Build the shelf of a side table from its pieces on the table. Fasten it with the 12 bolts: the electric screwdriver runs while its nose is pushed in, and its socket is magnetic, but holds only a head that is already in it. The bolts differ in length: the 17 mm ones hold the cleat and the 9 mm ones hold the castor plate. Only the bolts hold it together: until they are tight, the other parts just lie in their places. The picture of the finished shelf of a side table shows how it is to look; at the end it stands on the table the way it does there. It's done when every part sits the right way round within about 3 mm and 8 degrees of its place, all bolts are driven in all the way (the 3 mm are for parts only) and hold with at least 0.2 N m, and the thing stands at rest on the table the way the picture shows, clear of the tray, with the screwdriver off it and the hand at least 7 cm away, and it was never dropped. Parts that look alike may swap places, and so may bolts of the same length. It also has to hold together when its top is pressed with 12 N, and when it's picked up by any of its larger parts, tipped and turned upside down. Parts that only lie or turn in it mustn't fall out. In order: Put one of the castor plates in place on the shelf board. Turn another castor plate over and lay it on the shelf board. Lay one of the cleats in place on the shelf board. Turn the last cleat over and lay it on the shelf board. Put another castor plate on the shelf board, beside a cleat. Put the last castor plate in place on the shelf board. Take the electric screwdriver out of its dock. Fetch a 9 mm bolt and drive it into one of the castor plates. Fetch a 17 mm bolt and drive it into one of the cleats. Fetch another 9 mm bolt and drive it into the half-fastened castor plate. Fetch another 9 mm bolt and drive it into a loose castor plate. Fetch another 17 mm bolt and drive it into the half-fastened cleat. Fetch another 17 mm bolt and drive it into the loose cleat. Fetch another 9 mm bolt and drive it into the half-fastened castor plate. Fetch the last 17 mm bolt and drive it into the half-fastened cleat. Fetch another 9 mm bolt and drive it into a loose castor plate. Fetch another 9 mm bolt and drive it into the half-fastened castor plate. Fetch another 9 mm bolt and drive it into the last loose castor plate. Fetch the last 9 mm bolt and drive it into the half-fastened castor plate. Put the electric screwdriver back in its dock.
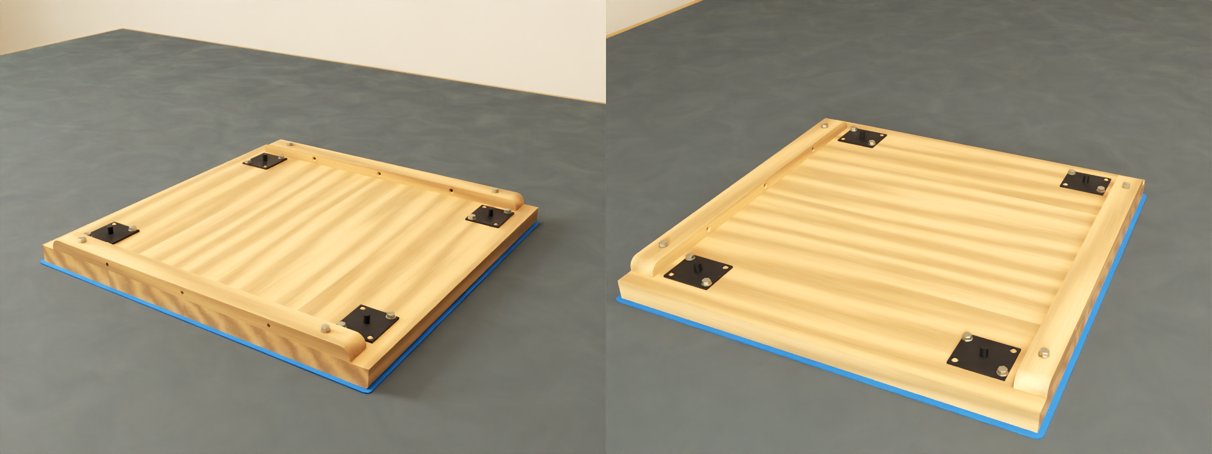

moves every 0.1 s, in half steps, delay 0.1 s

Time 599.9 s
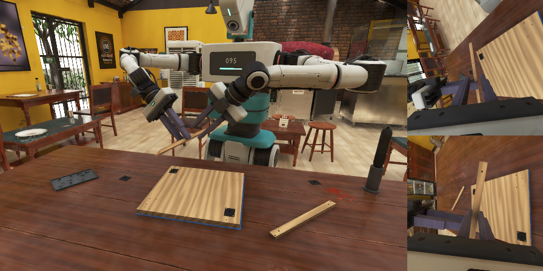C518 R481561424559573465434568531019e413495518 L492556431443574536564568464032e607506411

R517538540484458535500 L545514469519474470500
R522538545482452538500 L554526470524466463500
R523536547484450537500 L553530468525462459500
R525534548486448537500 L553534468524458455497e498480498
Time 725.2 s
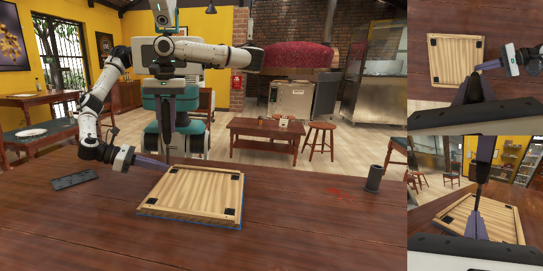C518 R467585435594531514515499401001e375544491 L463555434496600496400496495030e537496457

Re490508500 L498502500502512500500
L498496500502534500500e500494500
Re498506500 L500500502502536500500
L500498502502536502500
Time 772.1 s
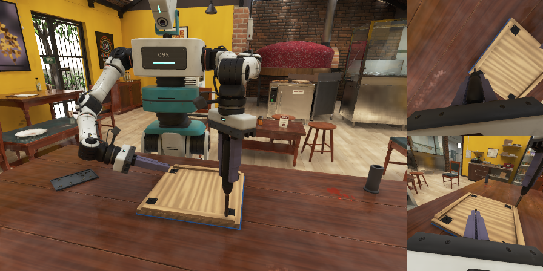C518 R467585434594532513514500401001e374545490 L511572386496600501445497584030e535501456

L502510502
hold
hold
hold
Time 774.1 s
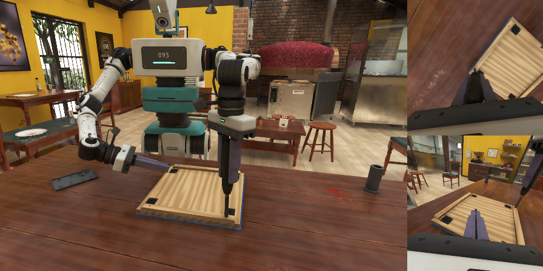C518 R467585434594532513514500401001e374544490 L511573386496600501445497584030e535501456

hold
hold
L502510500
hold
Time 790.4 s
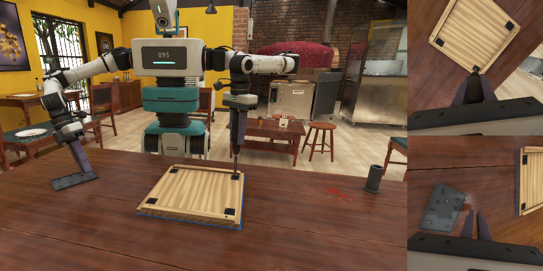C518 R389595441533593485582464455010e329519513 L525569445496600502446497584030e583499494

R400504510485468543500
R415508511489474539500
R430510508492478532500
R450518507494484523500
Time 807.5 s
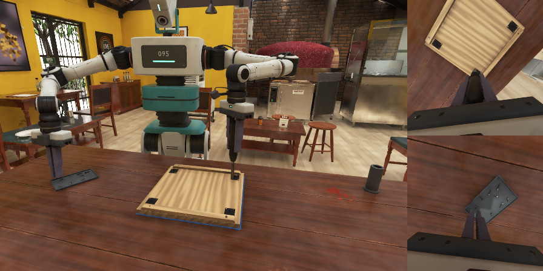C518 R359602445499600492598500482006e329516512 L523575444496600501446497584030e581501491

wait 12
R500504500 L500508500
R502508500 L500500500
R502514502500502500500 L498488498
R501518504 L494474499
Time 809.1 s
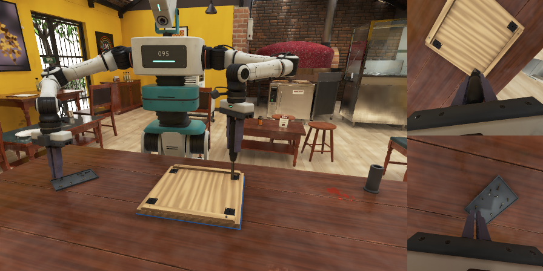C518 R359603445499600493598500482006e329516512 L523575444496600501446497584030e581501491

R501516506500502500500 L481460497
R501514504 L464450494
R500514502 L448450491
R498512500 L431454490
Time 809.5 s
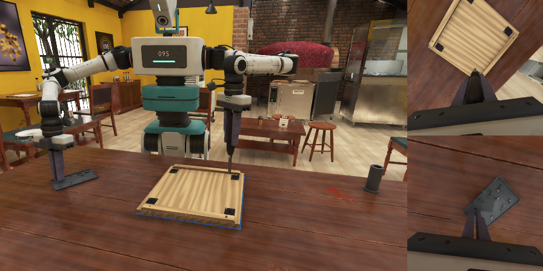C518 R360606446498600493598500480006e330518512 L519567444496600501445497584030e580499488

R498506498 L421456492
L417456493
R498502498500500500494 L417456489e441482442
L416452485
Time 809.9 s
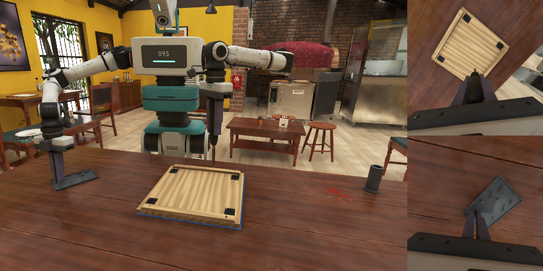C518 R359608446498600493598500480006e330518512 L502557442496600502445496584030e569498476

L416450483
L418454482
L424466485
L435476487
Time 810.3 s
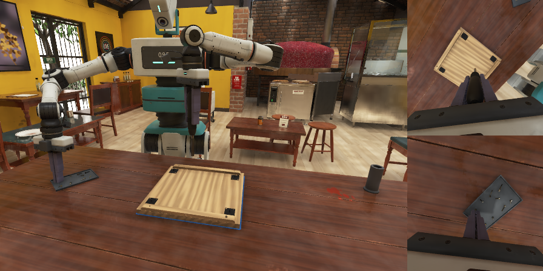C518 R359608445498600493598500480001e330519512 L483547438496600502445496584030e553493464

L450488493
L465498498
L480506500
L492512499
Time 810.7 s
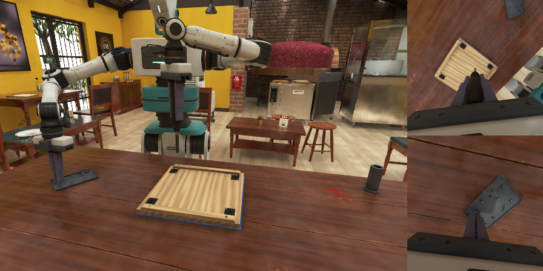C518 R359608445498600493598500480001e330519512 L472544437496600502446496584030e543491459

L498510500
hold
hold
hold
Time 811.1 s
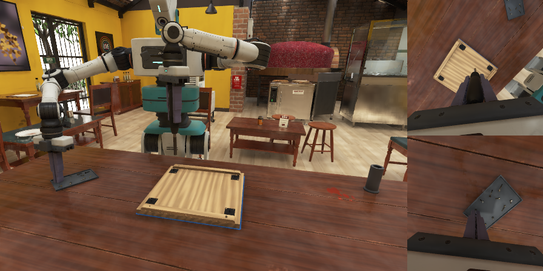C518 R359608445498600493598500480001e330519512 L471546437495600501445496584030e542492458

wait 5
R500500500 L496502501
R498492502 L490508500
R504482501500502498500 L484514499
R512474500501504494500 L477520498
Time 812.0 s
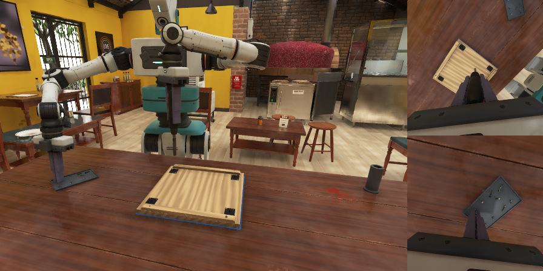C518 R359607446498600493598500480001e329518512 L470547437496600501446496584030e542493458

R529474501504510489500 L477522498
R549476499505518481500 L481518497
R572482495507524472500 L487510498
R592490494510528466500
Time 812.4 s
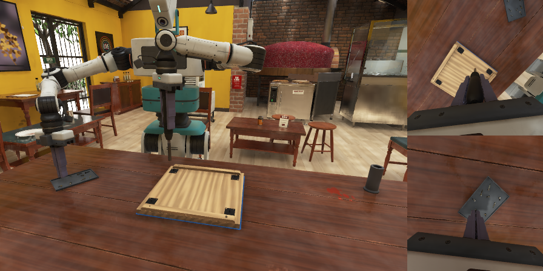C518 R366602446507600494596492472001e329518512 L465552436496600502446496584030e538495457

R604494491514532463500
R608492489516534463500
R605490487518532462500
R601488488522532462500
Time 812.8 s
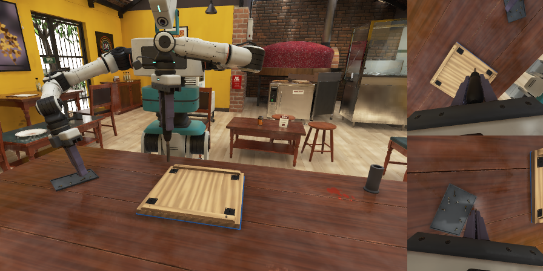C518 R389599444533595500581472449001e334522507 L464553436496600502446496584030e537495457

R602488490524530463500
R604486489524528465500
R604484489528528464500
R602482490530528464500
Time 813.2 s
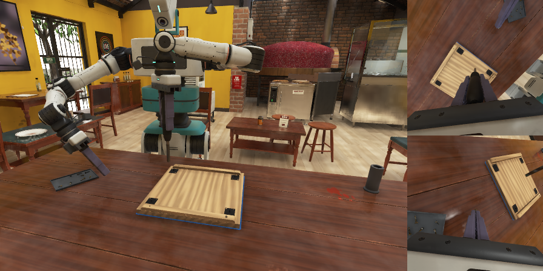C518 R413595441558581505557464426001e341529502 L464553436496600501446496584030e537495457

R600484490530524466500
R600488490533522468500
R600490492535520467500
R598490492537518467500
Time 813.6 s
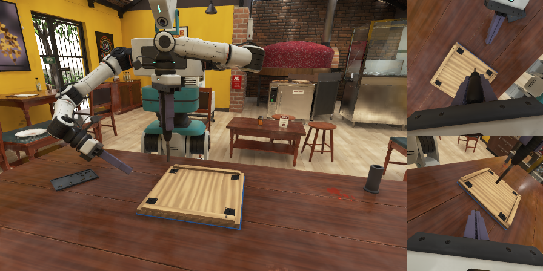C518 R436590437579561510533474409001e353537496 L464553436496600501446496584030e537495457

R595490495535516469500
R589490498530512474500
R575492499521510482500
R559496500514506489500
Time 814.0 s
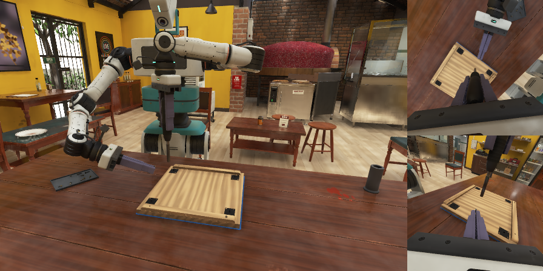C518 R456587435592538514518493402001e368544492 L464553436496600501446496584030e537495457

R538498499507502495500
R522498500
R512498500500502500500
hold
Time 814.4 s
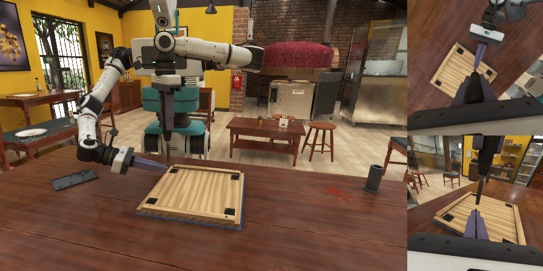C518 R466586435594532514515500401001e374545491 L464553436496600502446496584030e537495457

hold
hold
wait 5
L500502500
L498512502
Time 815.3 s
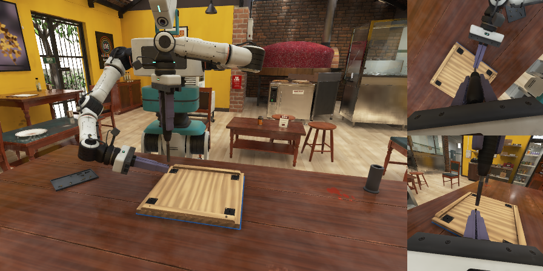C518 R466586435594532513514500401001e374546491 L464553436496600502446496584030e537495457

L496520503
L496514501
L498506500
hold
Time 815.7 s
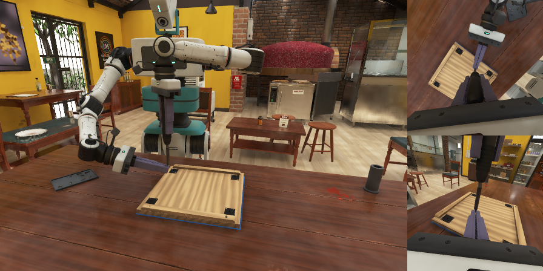C518 R466586435594532513514500401001e374546491 L464556436496600502446496584030e537497457

hold
hold
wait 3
L498498498
hold
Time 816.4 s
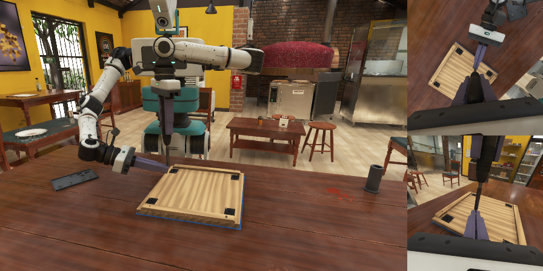C518 R466586435594532513514500401001e374546491 L464556436496600501446496584030e537497457

L502498498
L504498499
L507500503
L505500505
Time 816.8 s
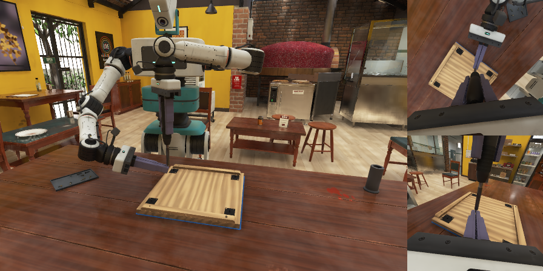C518 R466586435594532513514500401001e374546491 L464556436495600502446496584030e537497457

L501500506
L497500507
L495500505
L494498501
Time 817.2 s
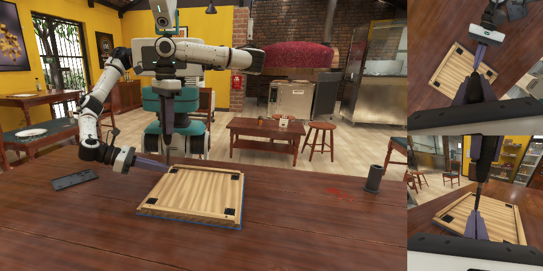C518 R466586435594532514514500401001e374546491 L464556437495600500445497584030e538497457

L496498499
R500498500 L499498496
L504500497
L506500499
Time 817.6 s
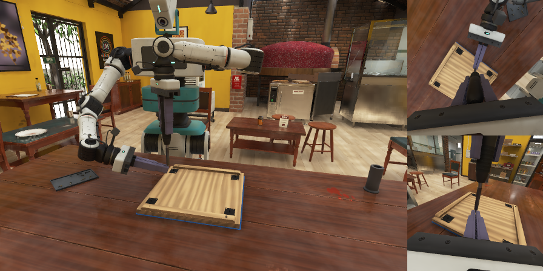C518 R466586435594532513514500401001e374546491 L464556436496600501446497584030e537497457

L504500501
L503500504
L499500504
hold
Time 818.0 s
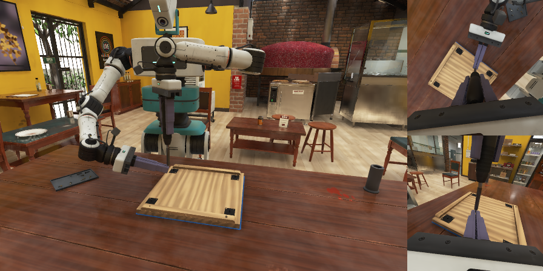C518 R466586435594532513514500401001e374546491 L464556437495600501446496584030e538497457

L498500502
hold
hold
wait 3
L500500502502476500500
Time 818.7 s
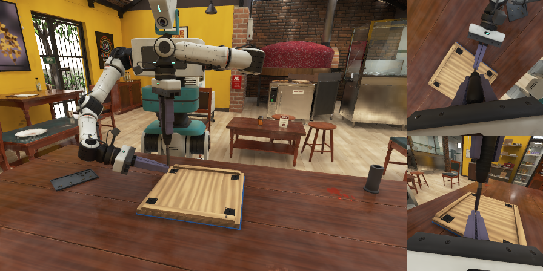C518 R466586435594532513514500401001e374546491 L464556437495600501445497584030e537497457

L498500502502444500500
L498500502502428500500
L498498502502424500500
L500498502502424500500
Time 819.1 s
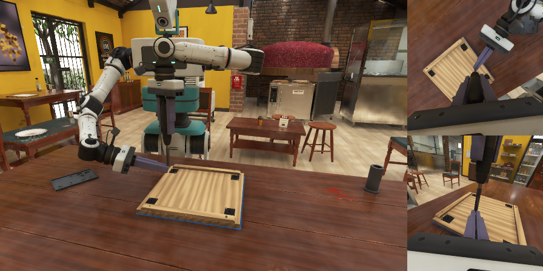C518 R466586435594532514514500401001e374546491 L463557436495600499420497560030e537497457

L498498502502424500500
L498498502502424502500
L498498502502424502500
R500500498500500500500
